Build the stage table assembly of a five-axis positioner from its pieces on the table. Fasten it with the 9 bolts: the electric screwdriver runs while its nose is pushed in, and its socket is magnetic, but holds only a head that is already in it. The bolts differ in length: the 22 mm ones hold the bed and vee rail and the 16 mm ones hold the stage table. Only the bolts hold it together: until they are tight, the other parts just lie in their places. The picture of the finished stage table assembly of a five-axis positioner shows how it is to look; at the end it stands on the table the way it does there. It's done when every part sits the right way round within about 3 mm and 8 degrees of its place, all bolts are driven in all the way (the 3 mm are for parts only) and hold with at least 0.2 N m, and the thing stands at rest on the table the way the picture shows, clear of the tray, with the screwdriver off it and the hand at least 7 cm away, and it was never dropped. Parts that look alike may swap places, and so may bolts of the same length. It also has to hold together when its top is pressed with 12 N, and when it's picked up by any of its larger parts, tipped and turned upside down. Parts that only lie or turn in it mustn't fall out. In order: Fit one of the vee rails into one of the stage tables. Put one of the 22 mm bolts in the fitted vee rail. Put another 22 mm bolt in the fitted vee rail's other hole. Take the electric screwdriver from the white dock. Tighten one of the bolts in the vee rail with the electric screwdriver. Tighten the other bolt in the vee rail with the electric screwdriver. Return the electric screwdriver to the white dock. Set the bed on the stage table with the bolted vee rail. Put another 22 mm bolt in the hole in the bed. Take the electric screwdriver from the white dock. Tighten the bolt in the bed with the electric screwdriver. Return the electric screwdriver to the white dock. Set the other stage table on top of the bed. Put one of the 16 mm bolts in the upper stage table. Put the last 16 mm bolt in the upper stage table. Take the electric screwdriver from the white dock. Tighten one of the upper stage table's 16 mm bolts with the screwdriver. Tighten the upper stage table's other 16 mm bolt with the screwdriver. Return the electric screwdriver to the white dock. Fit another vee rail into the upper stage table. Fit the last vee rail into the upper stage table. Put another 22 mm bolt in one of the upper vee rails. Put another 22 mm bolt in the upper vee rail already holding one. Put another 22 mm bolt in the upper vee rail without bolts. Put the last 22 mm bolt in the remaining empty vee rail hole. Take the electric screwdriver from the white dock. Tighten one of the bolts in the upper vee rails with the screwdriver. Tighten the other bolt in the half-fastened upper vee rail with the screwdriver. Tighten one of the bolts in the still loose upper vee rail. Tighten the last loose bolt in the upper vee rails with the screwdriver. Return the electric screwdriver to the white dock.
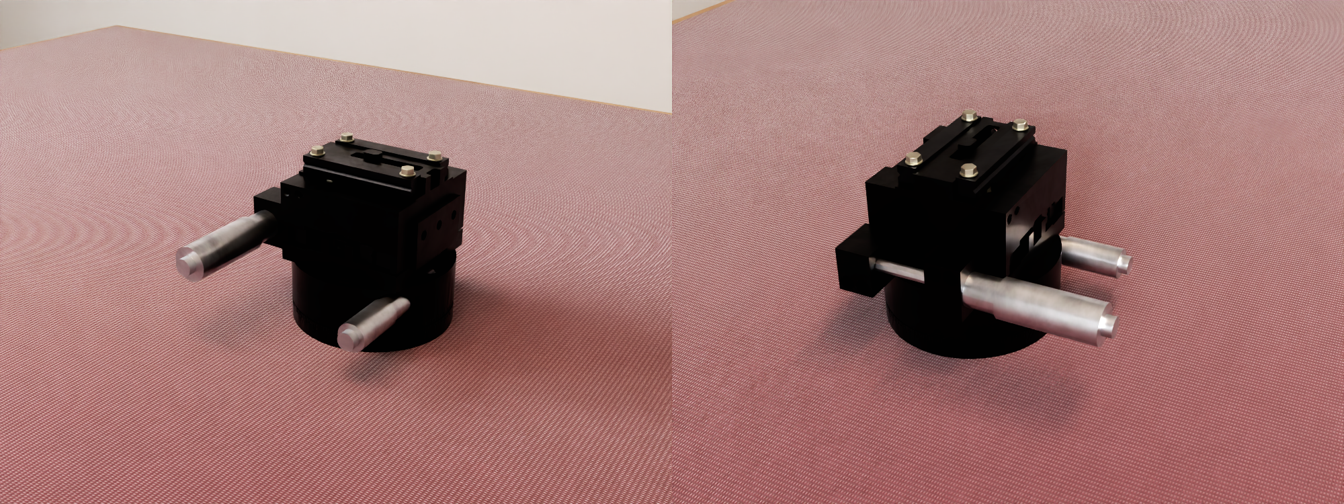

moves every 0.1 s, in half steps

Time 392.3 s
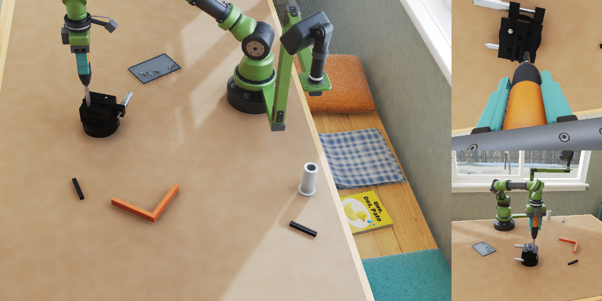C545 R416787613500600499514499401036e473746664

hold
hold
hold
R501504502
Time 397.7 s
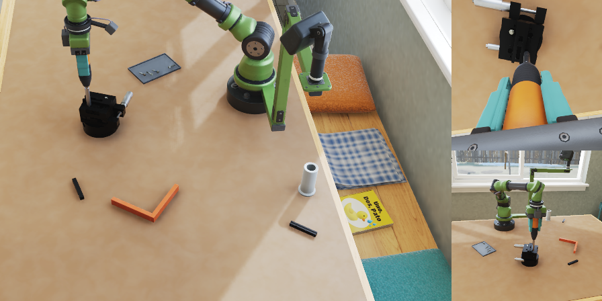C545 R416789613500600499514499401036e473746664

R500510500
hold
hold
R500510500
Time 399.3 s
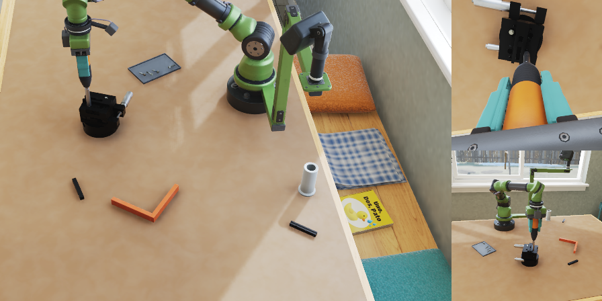C545 R416790613500600499514499401036e473747664

hold
hold
R500510500
hold
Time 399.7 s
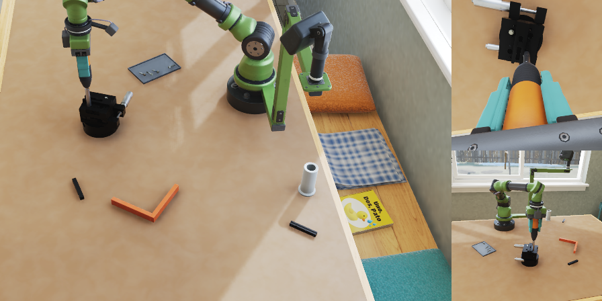C545 R416790613500600500514500401036e473747664

hold
hold
R500510500
hold
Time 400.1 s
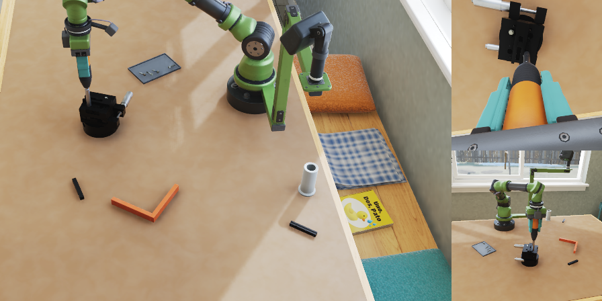C545 R416790613500600500514500401036e473747664

R500510500
hold
R500510500
hold
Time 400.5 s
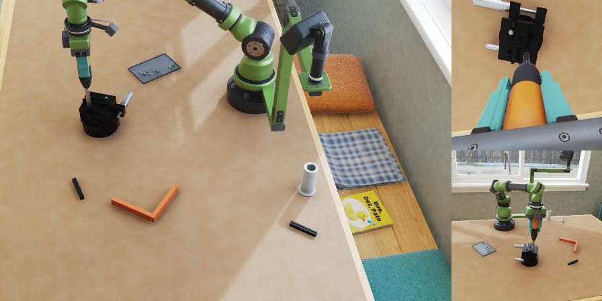C545 R416790613500600500514500401036e473747664

hold
hold
hold
hold
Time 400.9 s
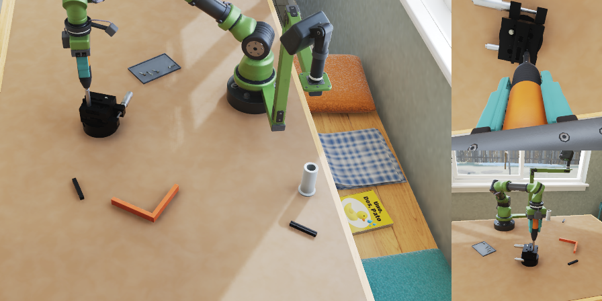C545 R416790613500600500514500401036e473747664

hold
hold
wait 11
R500504500
R501496502
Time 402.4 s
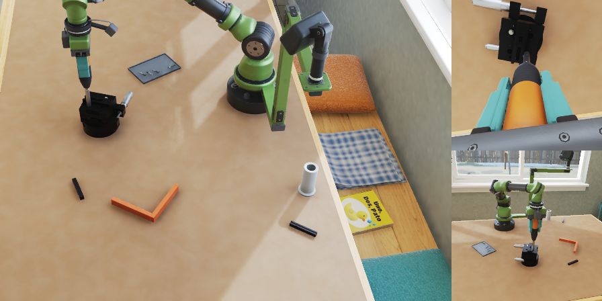C545 R416790613500600500514500401036e473747664

R504482502
R507468507e506490498
R518460517
R533466528
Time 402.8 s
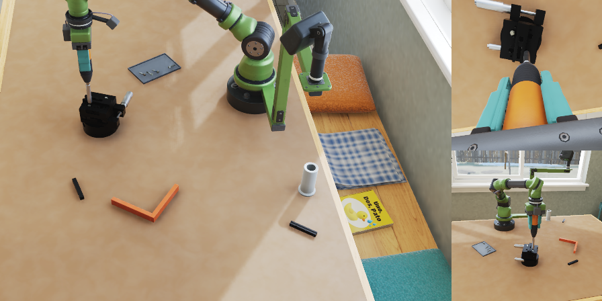C545 R418785615500600498513498401036e475745665

R539480529
R536496524
R524506518502500499500
R510508508
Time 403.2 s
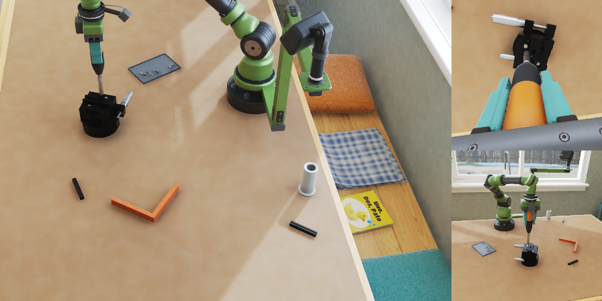C545 R425783620501600500514500401036e479741673

hold
R500500500
hold
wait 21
R503498501
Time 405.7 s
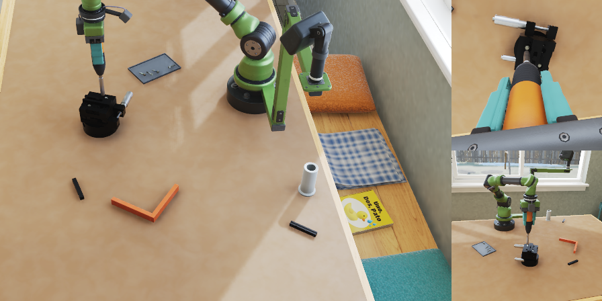C545 R425784620501600500514500401036e479741673

R504500499
R507502500
R510504501
R510506501
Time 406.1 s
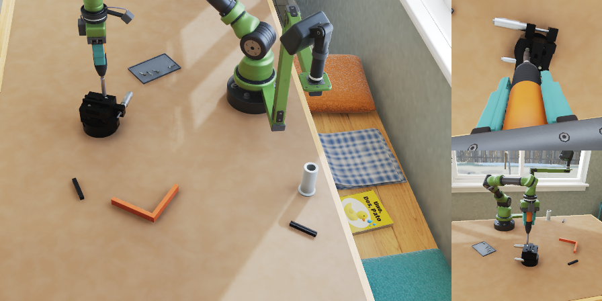C545 R426785620501600500514500401036e480741675

R507506500
R503504501
R500502500
R500502500
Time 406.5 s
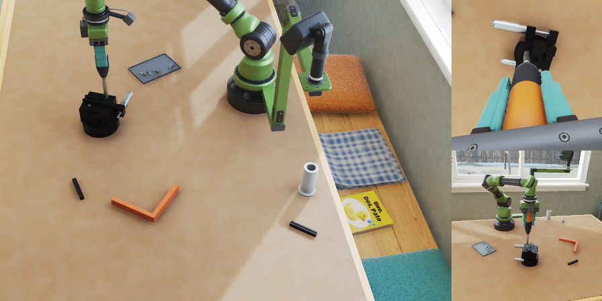C545 R427786620501600500514500401036e480741676

R502504499
R502506499
R500508500e493510504
R500510500
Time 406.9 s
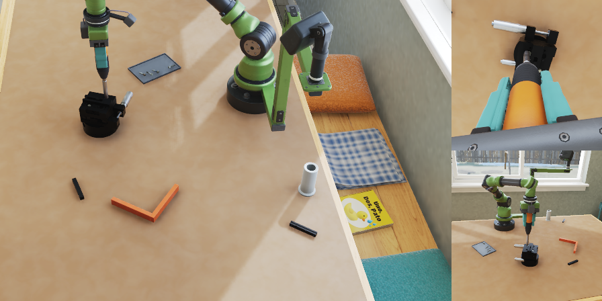C545 R427787620500600500514500401036e480742676

R500510500
R500506500
R498502501
R498498501
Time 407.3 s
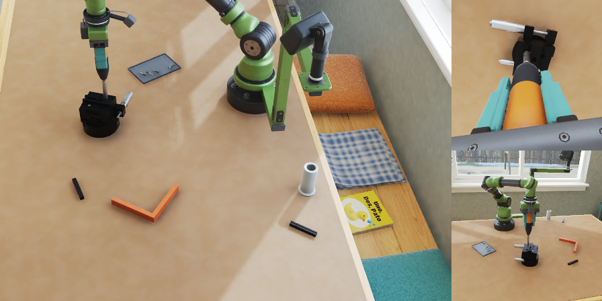C545 R427787619500600499514499401036e479743677

R500498500
R499500498
hold
hold
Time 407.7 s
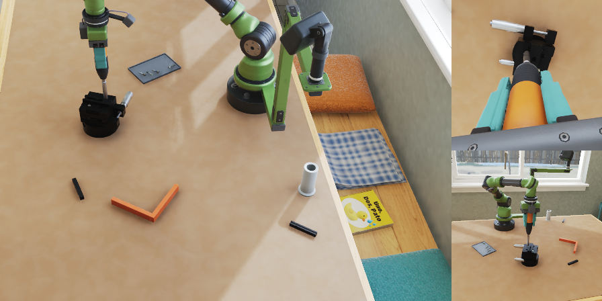C545 R427787619501600500514500401036e479742675

R502502499
R502506499
R500508500
R500510500
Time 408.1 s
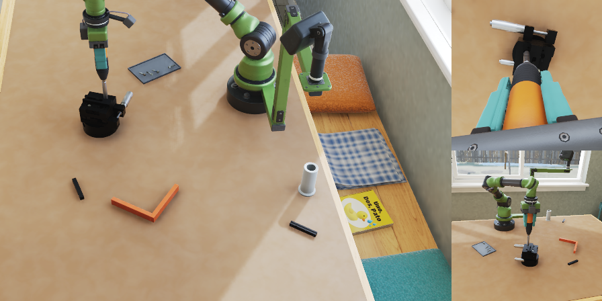C545 R427787619500600500514500401036e479742675

hold
hold
hold
hold
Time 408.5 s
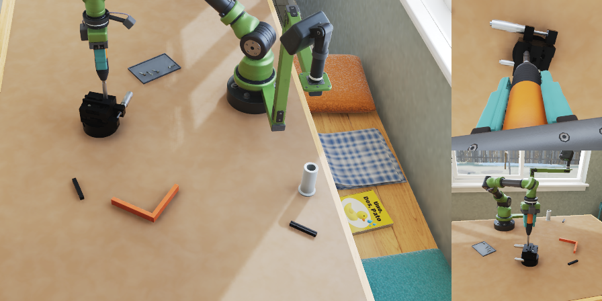C545 R427788619501600500514500401036e479743676

hold
R500504500
R498504501
R498508501
R498510501
R498510501
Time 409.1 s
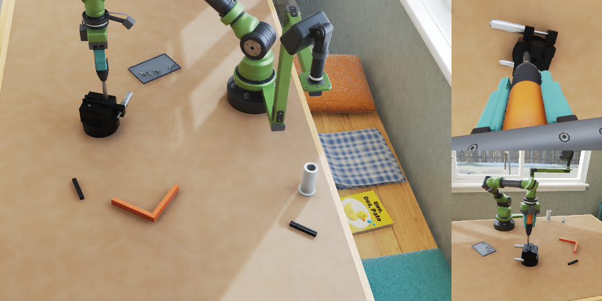C545 R427788619501600500514500401036e479743676

R498510501
hold
hold
hold
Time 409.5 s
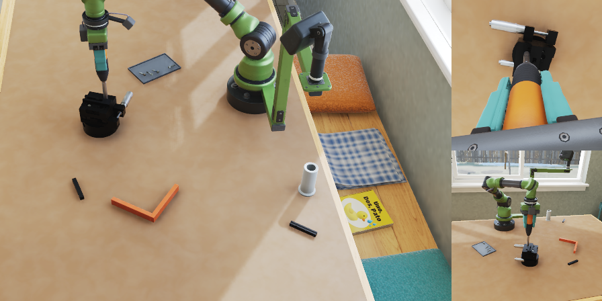C545 R427789619501600500514500401036e479743676

hold
R498510501
hold
hold
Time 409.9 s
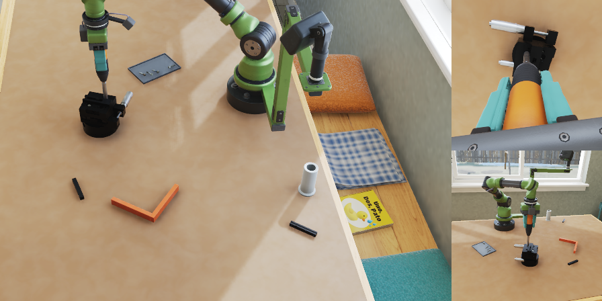C545 R427789619501600500514500401036e479743676

hold
R500508500
R500510500
hold
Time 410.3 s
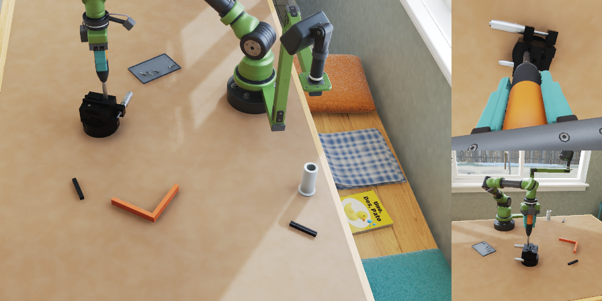C545 R427789619501600500514500401036e479743676

hold
hold
R498510501
hold
